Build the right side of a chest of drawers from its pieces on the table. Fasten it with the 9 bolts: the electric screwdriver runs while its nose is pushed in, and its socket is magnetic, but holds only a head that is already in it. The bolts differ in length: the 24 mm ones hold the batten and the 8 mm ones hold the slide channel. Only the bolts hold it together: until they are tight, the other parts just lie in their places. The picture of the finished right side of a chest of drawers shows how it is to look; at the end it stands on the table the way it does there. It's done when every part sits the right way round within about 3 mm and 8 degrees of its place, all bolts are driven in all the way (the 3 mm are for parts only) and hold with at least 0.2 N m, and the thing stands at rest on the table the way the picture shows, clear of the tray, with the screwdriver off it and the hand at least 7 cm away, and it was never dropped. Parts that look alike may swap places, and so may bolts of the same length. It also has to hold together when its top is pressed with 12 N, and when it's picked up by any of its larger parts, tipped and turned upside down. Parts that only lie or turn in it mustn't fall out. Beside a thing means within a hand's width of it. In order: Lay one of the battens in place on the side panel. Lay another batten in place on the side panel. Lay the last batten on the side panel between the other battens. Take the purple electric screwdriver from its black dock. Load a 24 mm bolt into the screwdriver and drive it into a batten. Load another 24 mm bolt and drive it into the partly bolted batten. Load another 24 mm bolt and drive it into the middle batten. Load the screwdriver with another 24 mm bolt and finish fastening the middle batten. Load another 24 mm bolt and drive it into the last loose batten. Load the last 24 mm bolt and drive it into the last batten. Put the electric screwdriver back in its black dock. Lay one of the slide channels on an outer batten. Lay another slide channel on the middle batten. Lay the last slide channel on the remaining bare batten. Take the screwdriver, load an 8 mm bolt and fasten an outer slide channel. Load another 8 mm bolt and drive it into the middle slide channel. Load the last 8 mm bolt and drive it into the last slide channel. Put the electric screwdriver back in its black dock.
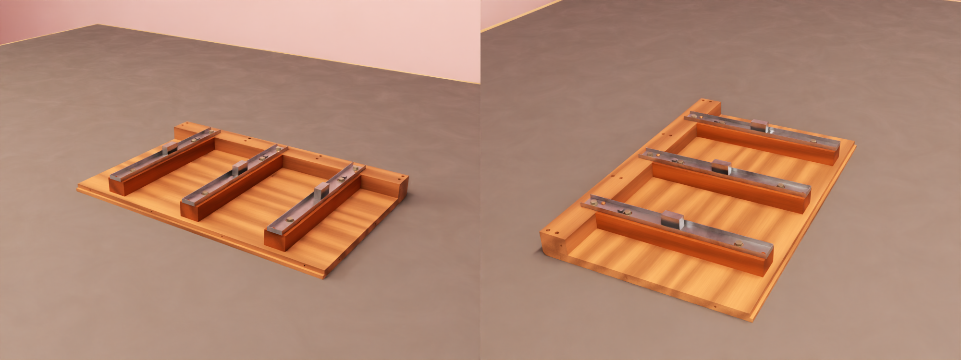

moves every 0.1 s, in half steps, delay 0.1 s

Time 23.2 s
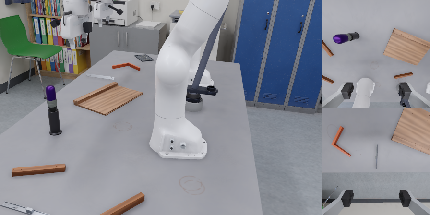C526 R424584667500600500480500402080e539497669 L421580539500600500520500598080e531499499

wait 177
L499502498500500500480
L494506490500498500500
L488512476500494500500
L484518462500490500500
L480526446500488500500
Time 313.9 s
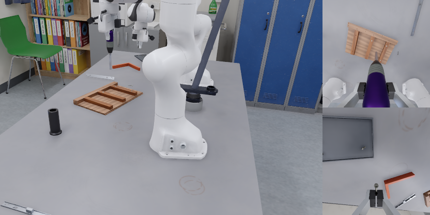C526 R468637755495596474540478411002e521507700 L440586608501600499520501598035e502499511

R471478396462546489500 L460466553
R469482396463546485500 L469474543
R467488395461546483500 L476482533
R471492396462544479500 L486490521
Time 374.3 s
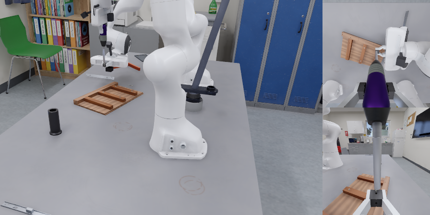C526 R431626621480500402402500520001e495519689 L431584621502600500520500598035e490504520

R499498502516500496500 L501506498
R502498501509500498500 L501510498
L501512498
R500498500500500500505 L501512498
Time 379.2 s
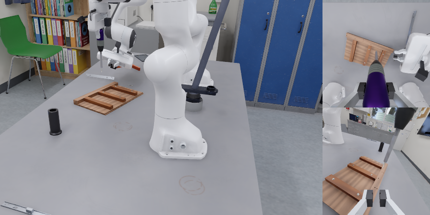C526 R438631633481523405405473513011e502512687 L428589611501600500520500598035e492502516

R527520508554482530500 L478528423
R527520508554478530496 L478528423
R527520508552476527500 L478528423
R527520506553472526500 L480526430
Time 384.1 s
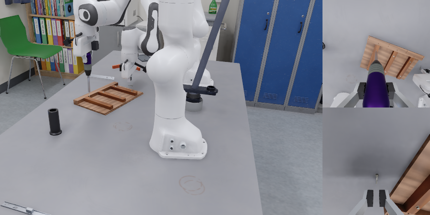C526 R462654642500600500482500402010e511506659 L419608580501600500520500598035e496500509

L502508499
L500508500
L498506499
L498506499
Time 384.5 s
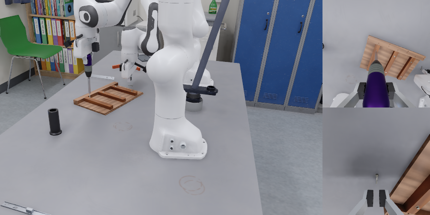C526 R462654642500600500482500402010e511506659 L420610579501600500520500598035e495500509

L498506499
L500508500
L500512500
L500512500
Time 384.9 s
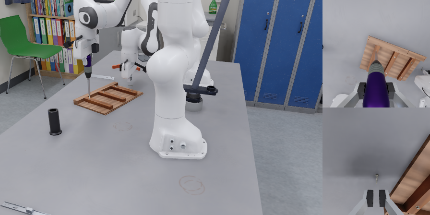C526 R462654642500600500482500402010e511506659 L419611579501600500520500598035e494500509

L500510500
L500504500
hold
hold
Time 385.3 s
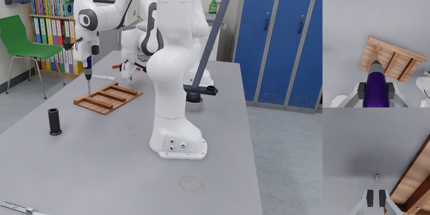C526 R462654642500600500482500402010e511506659 L419613579501600500520500598035e493500510

hold
hold
L500504500
L500510500
L500514500
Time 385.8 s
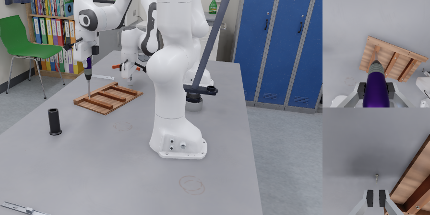C526 R462654642500600500482500402010e511506659 L419614579501600500520500598035e493500510

L500512500
L500510500
L500512500
hold
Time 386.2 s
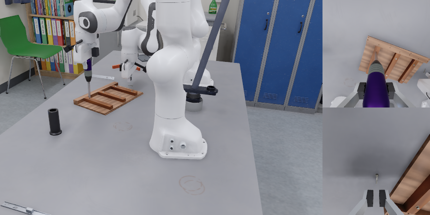C526 R462654642500600500482500402010e511506659 L419616579501600500520500598035e492501511

hold
L501510498
hold
hold
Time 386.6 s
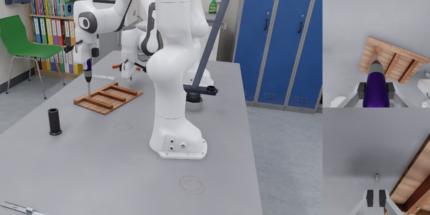C526 R462654642500600500482500402010e511506659 L419616579501600499520500598035e491501511

hold
hold
hold
L500510500
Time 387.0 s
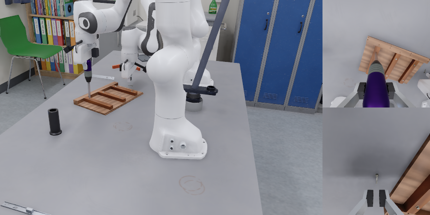C526 R462654642500600500482500402010e511506659 L419616579501600500520500598035e491501511

hold
hold
hold
hold
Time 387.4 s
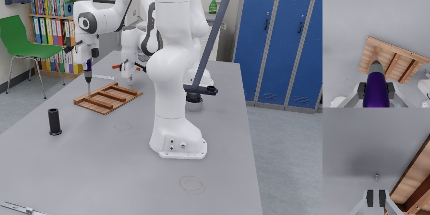C526 R462654642500600500482500402010e511506659 L419616579501600499520500598035e491501511

L502510499
hold
hold
L500508500
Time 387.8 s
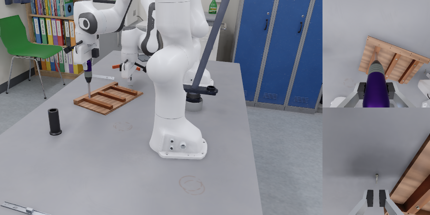C526 R462654642500600500482500402010e511506659 L419616579501600499520500598035e491501511

hold
hold
L501510498
hold
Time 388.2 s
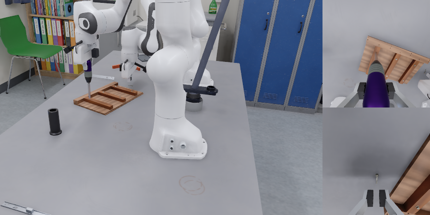C526 R462654642500600500482500402010e511506659 L419617579501600499520500598035e491501511

hold
L500510500
hold
hold
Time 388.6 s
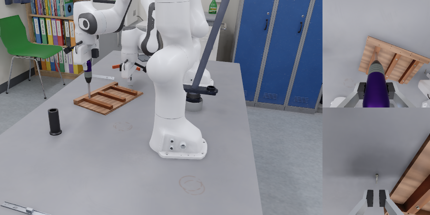C526 R462654642500600500482500402010e511506659 L419617579502600499520500598035e491501511

hold
hold
hold
hold
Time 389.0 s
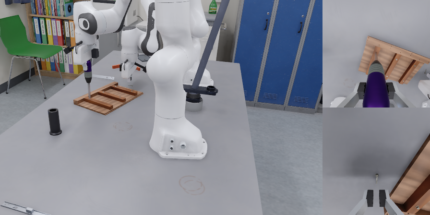C526 R462654642500600500482500402010e511506659 L419617579501600499520500598035e490501511

hold
hold
L502510501
hold
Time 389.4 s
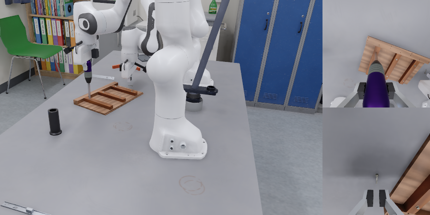C526 R462654642500600500482500402010e511506659 L419617579502600499520500598035e490501511

hold
L501508498
hold
hold
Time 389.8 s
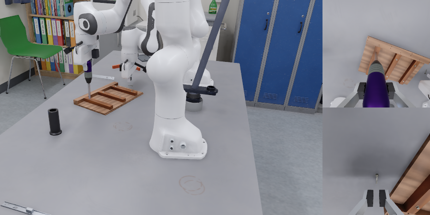C526 R462654642500600500482500402010e511506659 L419617579501600499520500598035e490501511

L500510500
hold
hold
hold
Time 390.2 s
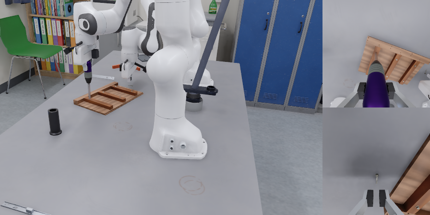C526 R462654642500600500482500402010e511506659 L419617579501600499520500598035e490501511

hold
hold
hold
hold
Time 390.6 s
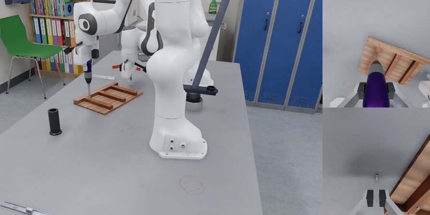C526 R462654642500600500482500402010e511506659 L419618579501600500519500598035e490501511

hold
hold
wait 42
R502502501
R502506499
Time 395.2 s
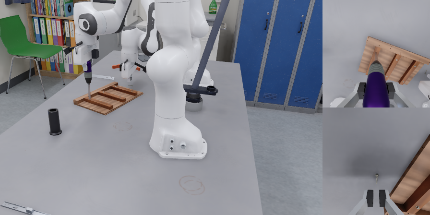C526 R462654642500600500482500402010e511506659 L419618579501600499520500598035e490501511

R502512499
R502514499502502501500
R502516499502504501500
R501518498
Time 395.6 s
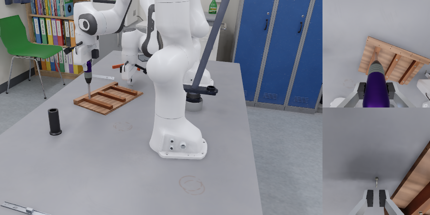C526 R462656641500600500481500402010e509507658 L419617579501600499520500598035e490501511

R501516498
R501514498
R498510499
R498508499
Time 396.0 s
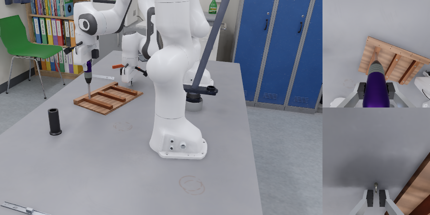C526 R462660641500600500480501402010e505510656 L419618579501600499520500598035e490501511

hold
R502504501
hold
hold
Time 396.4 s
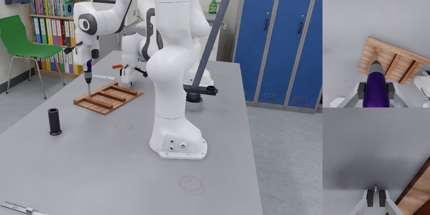C526 R462661641500600500480500402010e505511656 L419618579501600499520500598035e490501511

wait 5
R499502502
hold
R500502500
R501502498
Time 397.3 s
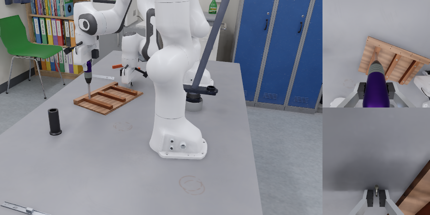C526 R462661641500600500480500402010e504511656 L419618579501600499520500598035e490501511

R500502500
hold
R500502500
hold
R500502500
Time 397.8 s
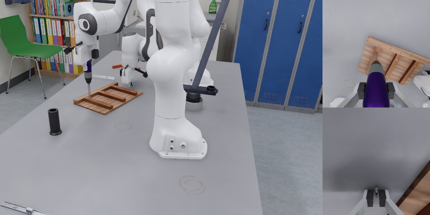C526 R462661641500600500480500402010e504511656 L419618579501600499520500598035e490501511

R500504500
hold
R500500500 L500498500500500500500
hold
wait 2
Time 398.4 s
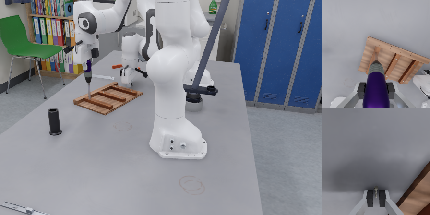C526 R462662641500600500480500402010e504511656 L419617579501600499520500598035e490501511

hold
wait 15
R500498500
hold
R499498502
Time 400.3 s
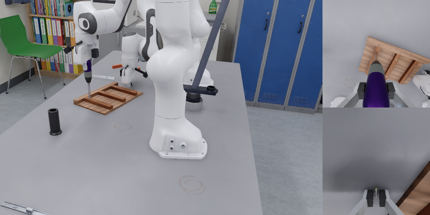C526 R462661641500600500480500402010e504511656 L419617579501600499520500598035e490501511

hold
hold
hold
hold
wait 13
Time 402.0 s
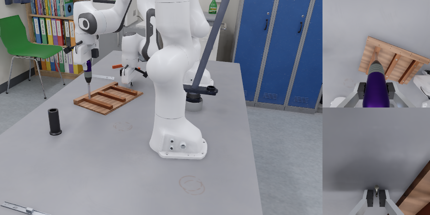C526 R462661641500600500480500402010e504511656 L419617579501600499520500598035e490501511

R500500500500500500497
hold
R500500500500500500497
hold
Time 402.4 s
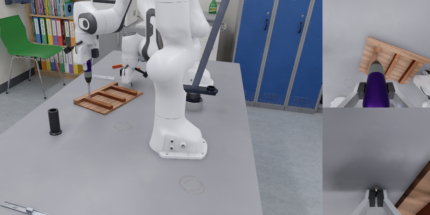C526 R462661641500600500480500402003e504511656 L419617579501600499520500598035e490501511

hold
R500496500 L500498500
R500490500 L497488503
R501478498 L499486510495500503500
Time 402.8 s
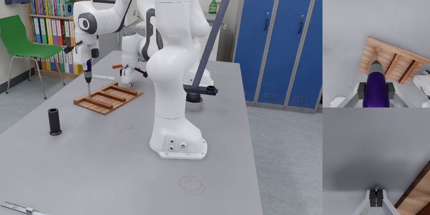C526 R462661641500600500480500402001e504511656 L419617579501600499520500598035e491501511

R500468500498502501500 L509484521487500509500
R496462499494506500500 L518490526482500513500
R494462500492508500500 L518496526480500513500
R490464497487512501500 L516502525481502509500
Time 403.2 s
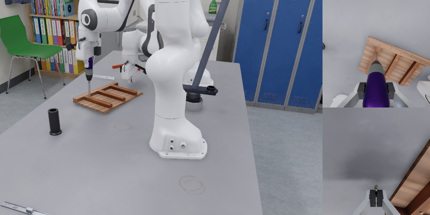C526 R462654641500600498478498403002e512506661 L421615584494599489519512597035e491502514

R487470494481518501505 L516504525481502509500
R481476493475524501500 L518502526482500512500
R479480492473528501500 L516502525483500510500
R480484490467530499500 L513498520488502507500
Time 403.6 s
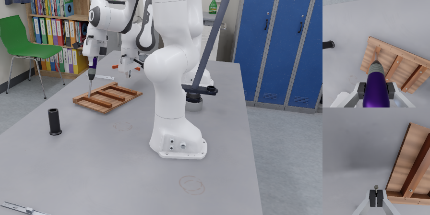C526 R459648640497599486466485407002e514504666 L424616588487596476517526595035e489503517

R479484488462534495500 L507490512493502502500
R474482488456538494500 L502480507
R472478490453538489500 L501478504
R472476490450538486500e496520588 L500474506502500499500
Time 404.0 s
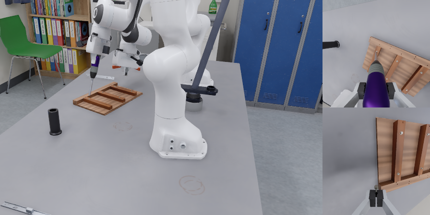C526 R455645638492592462445464425002e512505680 L426614591484594470517533593035e489504519

R470476489447538483500 L502466513505500497500
R472476490445536480500 L506452524507498496500
R470474489446532476500 L506438537510498494500
R470472489445530474500 L507430548512500493500
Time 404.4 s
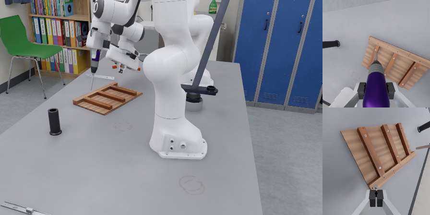C526 R449640636486573433424450460002e512510697 L426607594486595473517529594035e491503518

R471474492444526471500 L511430555515500490500
R471476494444524470500 L514430560517500490500
R473476494443520467500 L512432562517500490500
R473476492443516467500 L510438561518500488500
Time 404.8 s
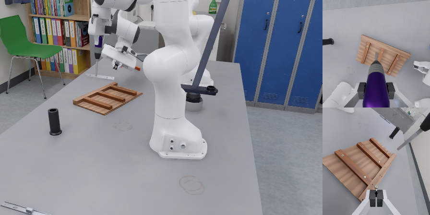C526 R442634634482546413409458496002e511518711 L428593605492598484519518597035e493502517

R476478491445512466500 L508446559517500490500
R477480485449506467500 L506454552515500492500
R478484481456504473500e479568544 L504466538510500493500
R482488474464502479500 L501478525507500496500
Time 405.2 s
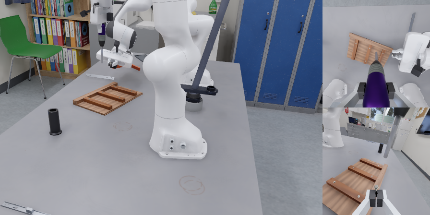C526 R436628632480513403403484517002e508530722 L431581617499600496520505598035e492503519

R484488468475502485500 L500490515505500497500
R487490467484500489500 L500498506502500499500
R490494468 L499500502
R495498474
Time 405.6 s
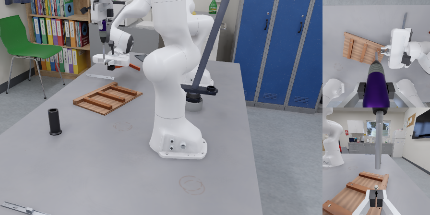C526 R432626625480496402402500520002e502540726 L431579621501600499520501598035e491504520

R497500480500500500500
R499502487
hold
hold
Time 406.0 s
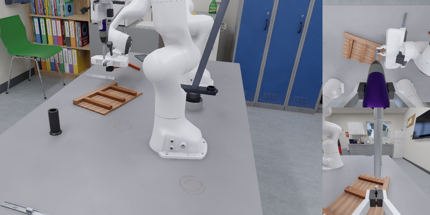C526 R431626621480495402402500520002e500541726 L431579621501600499520500598035e491504520

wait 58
L502500501
L503504503
L503508503
L500510500
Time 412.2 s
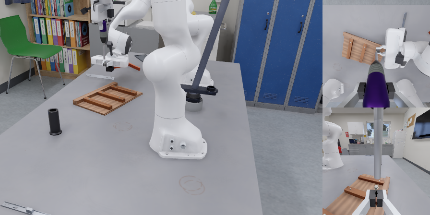C526 R431626621480495402402500520002e500541726 L431579622501600499520500598035e491504520

L499510498
R500498500 L501510498
L500508500
L500506500
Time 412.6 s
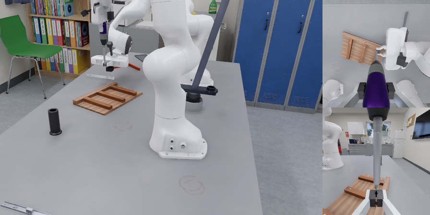C526 R431625621480495402402500520002e501541726 L431582621501600499520500598035e490504520

L501504498
L501502498
L500502500
L501504502
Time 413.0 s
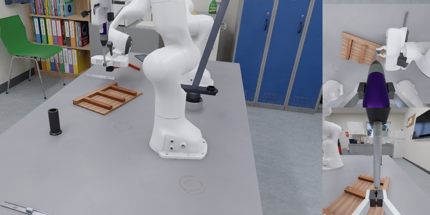C526 R431626621480495402402500520002e501541726 L431583621501600500520500598035e490504520

L503504503
L503504505
R500498500507500498500 L499502502
R499498502513500498500 L498502499
